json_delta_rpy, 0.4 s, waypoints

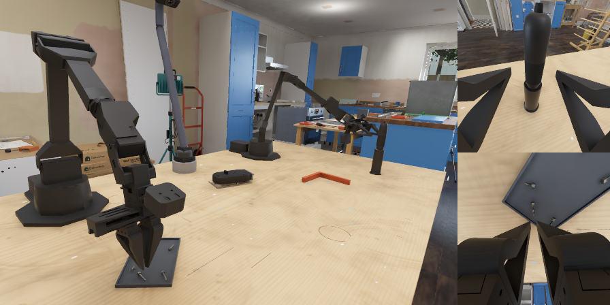R 470 -475 42, 21 0 -98, -1 100 0, 8. L 557 622 170, 88 -33 -33, -35 -94 0, 60. Camera 836 -689 337, -64 74 -23, 75 66 4

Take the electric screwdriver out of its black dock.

{"right": {"position": {"x": -0.2, "y": 0.0, "z": -0.1}, "rotation": {"roll": 0.0, "pitch": -0.1, "yaw": 0.0}, "grip": 0.13}, "left": {"position": {"x": 32.1, "y": -13.0, "z": -13.8}}}
